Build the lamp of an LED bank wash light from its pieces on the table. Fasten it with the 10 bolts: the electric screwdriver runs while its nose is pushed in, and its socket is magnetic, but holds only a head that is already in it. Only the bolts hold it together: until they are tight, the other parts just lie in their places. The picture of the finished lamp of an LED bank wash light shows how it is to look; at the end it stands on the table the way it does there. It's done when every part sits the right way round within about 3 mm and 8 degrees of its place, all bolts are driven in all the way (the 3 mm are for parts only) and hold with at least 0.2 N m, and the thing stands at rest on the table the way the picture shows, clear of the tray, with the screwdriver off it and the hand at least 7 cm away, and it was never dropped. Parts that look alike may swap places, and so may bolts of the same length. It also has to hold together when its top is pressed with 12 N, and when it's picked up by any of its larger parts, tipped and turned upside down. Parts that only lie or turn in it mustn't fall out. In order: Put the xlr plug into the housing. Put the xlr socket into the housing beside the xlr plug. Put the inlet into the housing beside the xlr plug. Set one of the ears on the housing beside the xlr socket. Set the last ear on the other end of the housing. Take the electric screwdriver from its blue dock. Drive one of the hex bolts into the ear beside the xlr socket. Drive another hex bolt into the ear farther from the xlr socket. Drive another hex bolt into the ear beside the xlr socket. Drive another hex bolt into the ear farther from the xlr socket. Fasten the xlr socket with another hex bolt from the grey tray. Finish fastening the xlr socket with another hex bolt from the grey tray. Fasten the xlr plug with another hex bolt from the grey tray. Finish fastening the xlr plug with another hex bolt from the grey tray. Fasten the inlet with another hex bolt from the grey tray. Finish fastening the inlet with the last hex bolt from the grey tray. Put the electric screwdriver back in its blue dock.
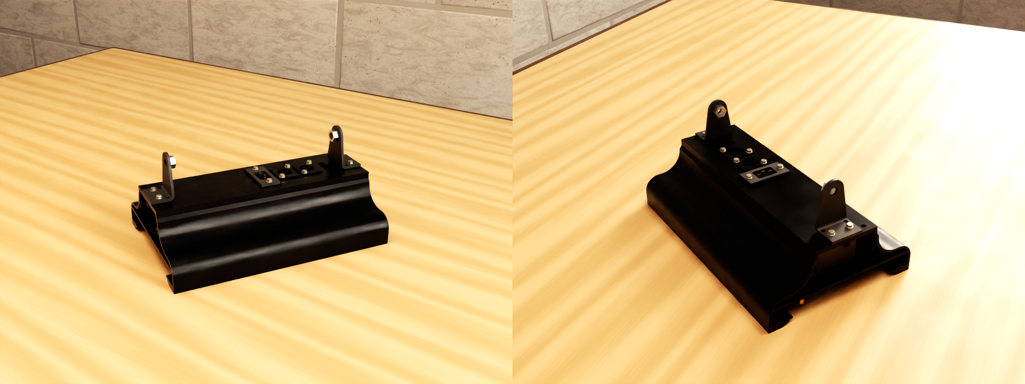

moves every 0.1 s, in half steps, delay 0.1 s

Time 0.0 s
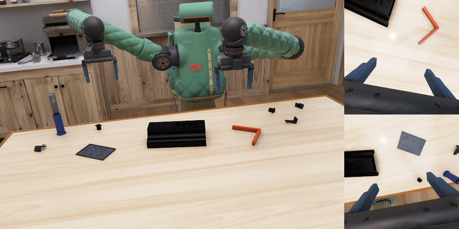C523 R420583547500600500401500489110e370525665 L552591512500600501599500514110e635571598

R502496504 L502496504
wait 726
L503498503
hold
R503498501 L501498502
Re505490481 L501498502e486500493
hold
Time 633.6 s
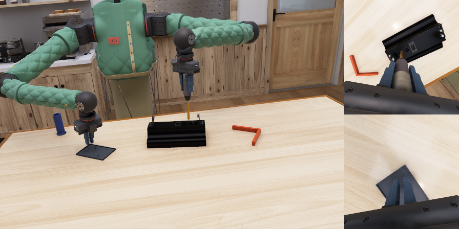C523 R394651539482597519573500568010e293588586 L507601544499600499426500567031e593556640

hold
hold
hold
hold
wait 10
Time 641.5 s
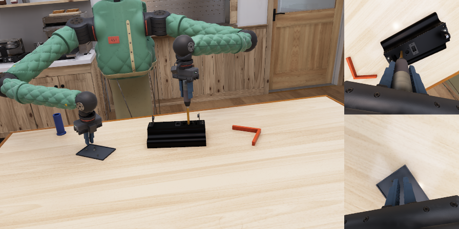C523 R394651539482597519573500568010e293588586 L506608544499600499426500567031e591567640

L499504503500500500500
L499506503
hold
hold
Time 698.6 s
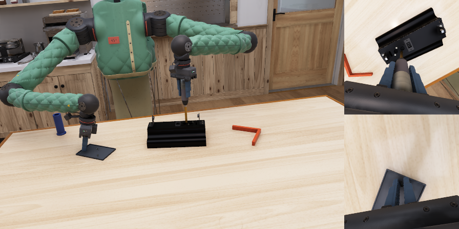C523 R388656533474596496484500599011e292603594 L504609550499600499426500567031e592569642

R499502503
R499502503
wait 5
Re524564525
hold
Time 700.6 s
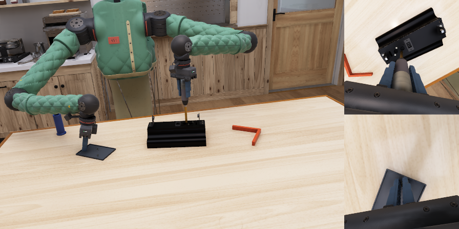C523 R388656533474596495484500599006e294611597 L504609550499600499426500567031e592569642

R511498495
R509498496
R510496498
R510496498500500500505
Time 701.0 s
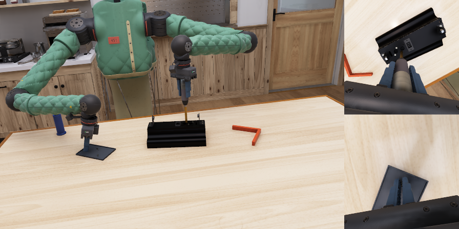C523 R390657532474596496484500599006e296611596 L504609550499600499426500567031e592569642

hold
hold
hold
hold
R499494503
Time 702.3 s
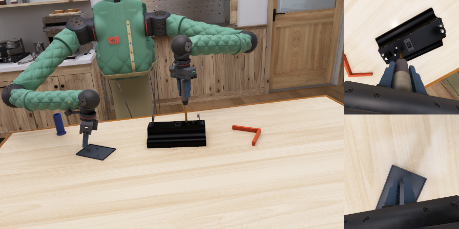C523 R390651531474597496484500599010e295605593 L504609550499600499426500567031e592569642

hold
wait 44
R498500501
R498510501500502500500
R497518503
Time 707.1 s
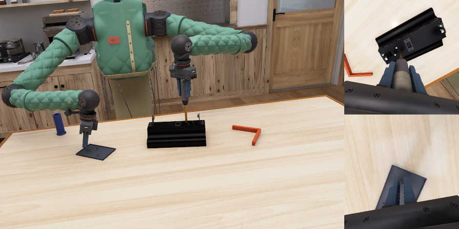C523 R390651531474597496484500599010e295605593 L504609550499600499426500567031e592569642

R497518503
R496514502
R496510502
R499508503
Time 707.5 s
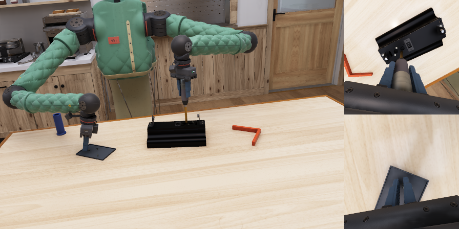C523 R390655531474597496485500599010e295607594 L504609550499600499426500567031e592569642

hold
hold
R498498501
hold
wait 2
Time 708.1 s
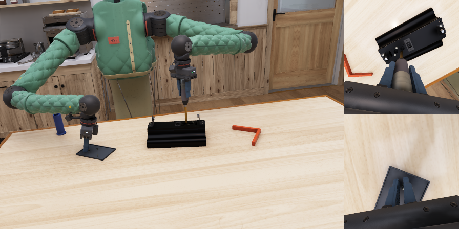C523 R390657531474597496485500599010e295607594 L504609550499600499426500567031e592569642

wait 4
R501500502500502500500
hold
R499502503
R499502503
hold
hold
hold
Re515530509
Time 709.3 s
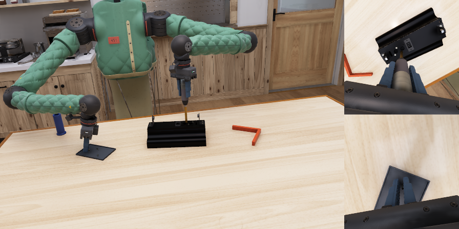C523 R390657531474596496486500599010e295607594 L504609550499600499426500567031e592569642

hold
hold
hold
hold
hold
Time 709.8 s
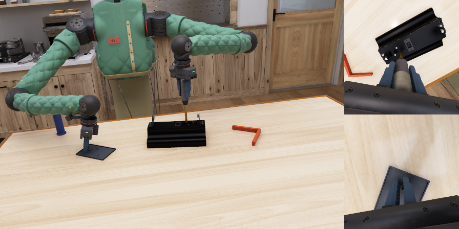C523 R390657531474596496486500599010e296611596 L504609550499600499426500567031e592569642

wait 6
R499502503500500500490
hold
hold
hold
R498500501
R498496501 L499502503
R498488501 L499494503
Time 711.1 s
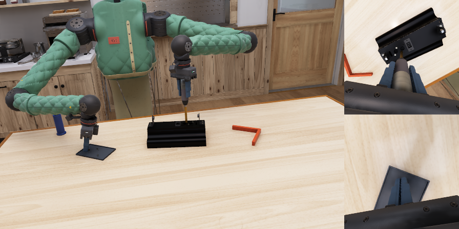C523 R390657531474596496486500599002e296611596 L504609550499600499426500567031e592569642

R499474503 L499486503
R500470504 L500476504
R500476504e502482488 L500460504
R497482503 L498452505
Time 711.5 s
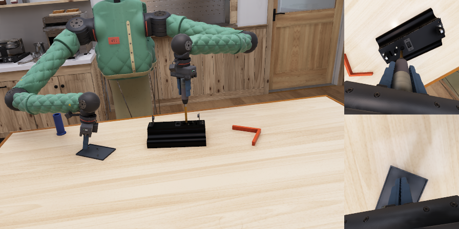C523 R390653531474596496486500599002e296610595 L504607550499600499426500567031e592568642

R496490502 L497460503
L496474502
L497484499
hold
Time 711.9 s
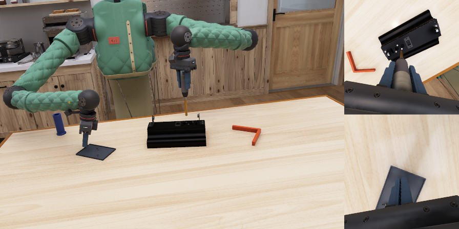C523 R390651532474596496486500599002e295607594 L504599551500600499426500567031e592565641

hold
hold
hold
hold
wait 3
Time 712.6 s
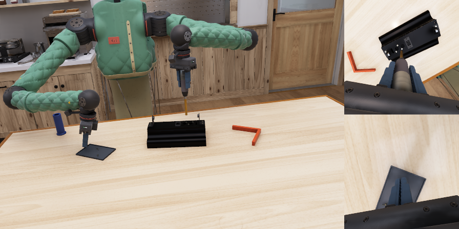C523 R390651532474596496486500599002e295607594 L504599550500600499426500567031e592565641

hold
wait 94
R500496500500500496500 L496492502
R502496499501500491500e500500500 L491484499501498502500
R504496500502500484500 L477474497500494504500
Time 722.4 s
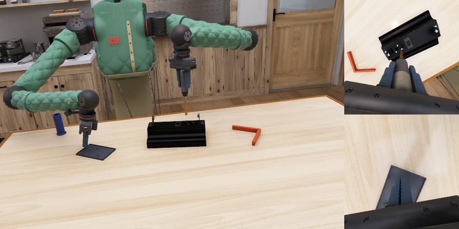C523 R390651531476597496486500599002e295607594 L504598550499600499425500567031e592565641

R510494498502500473500 L456462493499488507500
R514492498503502466500 L434456489500482511500
R514490496504502464500 L416454481500476515500
R514490496506502463500 L406460479499472518500
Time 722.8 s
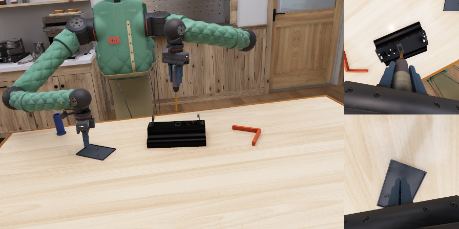C523 R393650531496600499487501599002e291609598 L493591547492600499419494558031e588565635

R514488496506502463500e486518523 L406470479501472519500
R516488496503502462500 L409482480503474518500
R516488496503502462500 L406494477501474519500
R516490496506500463500 L404506478503472518500
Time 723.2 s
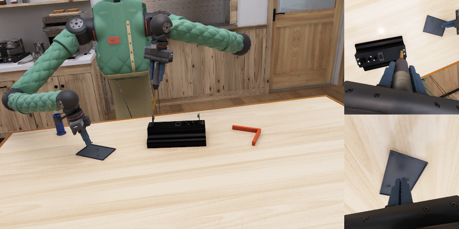C523 R397649529525597502488501599002e286613604 L473586542479598497410482539031e579567623

R514490496507500465500 L402512479504472520500
R513490499504502468500 L402518479506474519500
R511488500501502478500 L409524480506474519500
R506492500501500487500 L416534481506474519500e453542472
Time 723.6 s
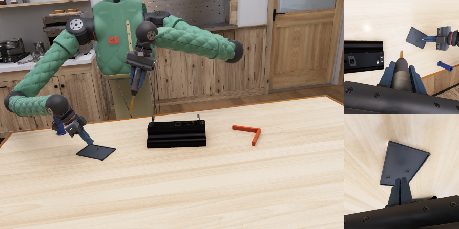C523 R400647528548588506489500599002e284619610 L452589536466594496407468519031e568574614

R504494500501500493500 L419546482507474521500
L421554483509474520500
L426556484510476519500
L433554485509480516500
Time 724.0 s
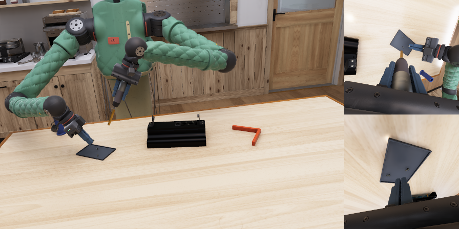C523 R400647528552585506489499599002e284620612 L433600532454588494411454498031e558584609

L448546490505486511500
L465536495501492508500
R502496504 L485522500500496504500
L496510502
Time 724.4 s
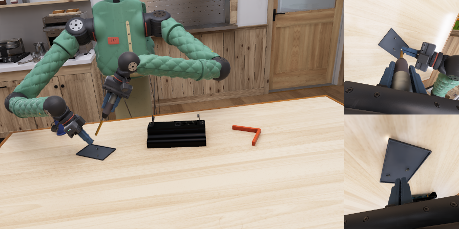C523 R400647528552585506489499599002e284620612 L423611529448585493416447488031e551593608

L501500502500500500500
hold
hold
hold
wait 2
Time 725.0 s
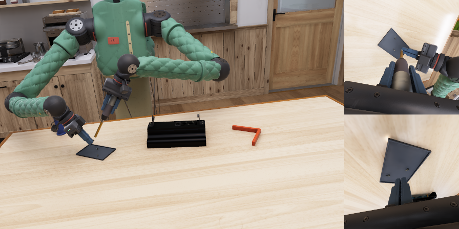C523 R400647528551585506489499599002e284620612 L422612529448585493416447488031e550594608

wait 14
L498500501498502501500
L494508500496506500500
L491510499496510500500
L493508499494512500500
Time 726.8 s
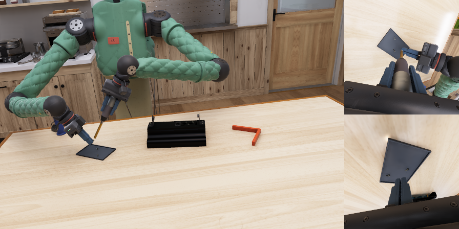C523 R400647528551586506489499599002e284620612 L421613529448585493415447492031e550594607

R501496502 L496504502494510500500
L499502503493510499500
L499500503
L501498502498502501500
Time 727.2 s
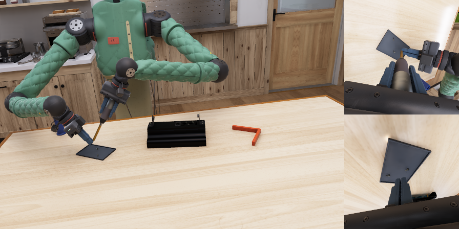C523 R400647528551586506489499599002e284620612 L420615528448585493415448501031e548595607

L501496502498500501500
hold
hold
hold
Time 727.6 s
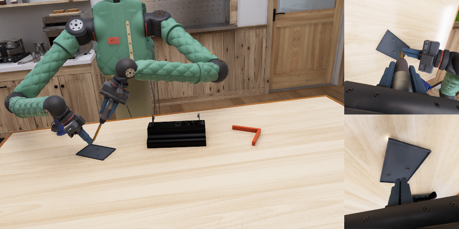C523 R400646528552585506489499599002e284620612 L420615528448585493415448502031e548595607

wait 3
L503494503
L505496502
hold
L505498502
L502500506500496500500
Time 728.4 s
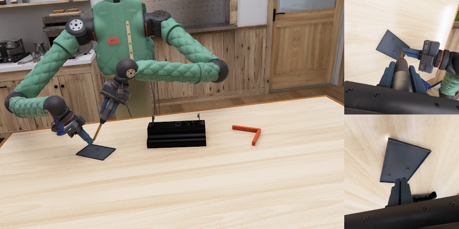C523 R400646528552585506489499599002e284620612 L420615528447585493415447502031e549596607

L500500506504490500500
L497498503
L496496500497504499500
L497498499491514499500
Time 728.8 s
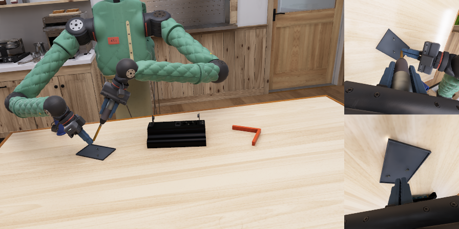C523 R400647528551586506489499599002e284620612 L420616529447585492415447497031e549596608

L502498499489518500500
hold
L503498503502494499500
L502498506507484501500
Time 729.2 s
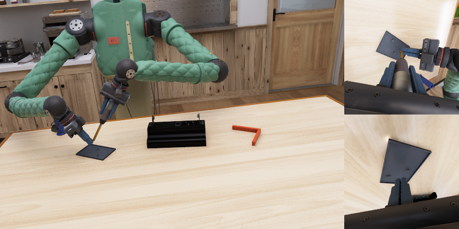C523 R400647528551586506489499599002e284620612 L420616528447585493415448507031e548595607

L502498504510480502500
L499498503509484501500
hold
hold
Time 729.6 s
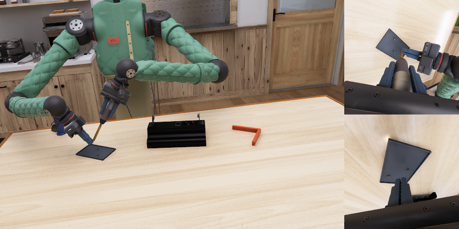C523 R400647528551586506489499599002e284620612 L420616528447585492415447494031e548596608

hold
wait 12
R503494501500500500514
R503496501500500500508
hold
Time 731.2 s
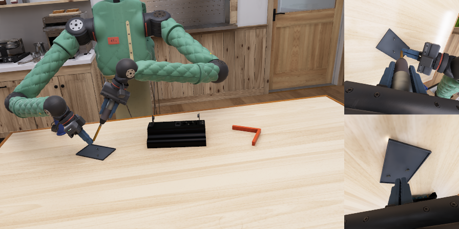C523 R400647528551586506489499599003e284620611 L420616528448585492415447494031e548596607

hold
L503492503
L506486504
R502496504 L512480503
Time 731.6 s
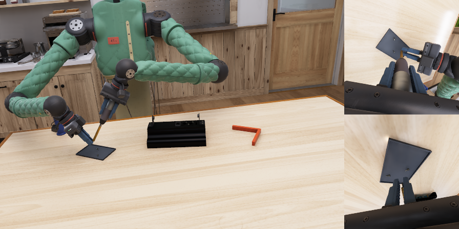C523 R400647528551586506489499599009e284620611 L420616529448585492415447494031e548596607

L524466505501500497500
R501496502498498501500 L540452507502500495500
R502498504494492500500 L554442510501498491500
R503498503486482502500 L566438513501498487500
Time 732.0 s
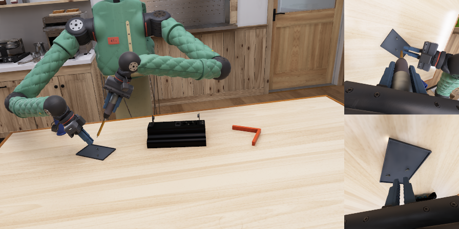C523 R400647528551586506488500599009e284620611 L426609529450586493414450493031e551592608

R504498505476468506500 L572434515502500484500
R506498504468456507500e506484482 L574436516504500483500
R506498504465448509500 L574442516504498483500
R505498502465446510500 L577450517502498484500
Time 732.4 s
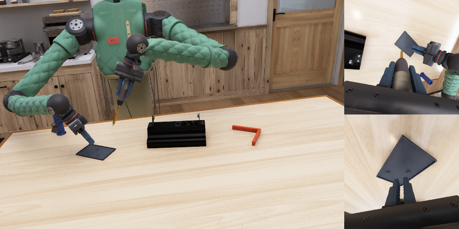C523 R401647528547588502461518591009e283618610 L442596532461592494408461491031e560581609

R507500506465444510500 L584458519502498484500
R509496505465444510500 L590468518504498483500
R507496506468446511500 L595474519503498481500
R507498506469444513500 L600478521503500481500
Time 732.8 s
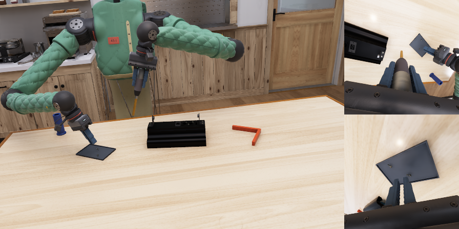C523 R403647528540592497426534559009e283614608 L460589536473596495404473489031e569572614

R504498505469444515500 L596486522504500483500
R504500505472442516500 L591496520502498484500
R504500505474442515500e508478477 L587508520501498482500
R504500505474442515500 L585520521501498482500
